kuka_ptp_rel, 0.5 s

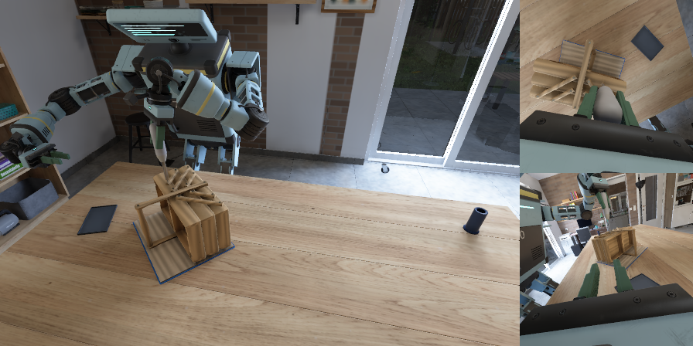R joints 77 63 -68 71 -11 83 73, 498 -327 960, 1 100 -3, 100 -1 0, 26. L joints 101 21 -49 97 73 -114 24, 531 97 1086, 18 -16 -97, -65 -76 1, 33. Torso joints 427. Base. Camera 1211 565 1468, -82 -18 -54, -21 98 0

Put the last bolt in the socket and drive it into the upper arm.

L: PTP_REL {A1 -0.51, A2 0.26, A3 -0.10, A4 0.38, A5 -0.24, A6 0.29, A7 -0.05}
L: GRIP(0.2)
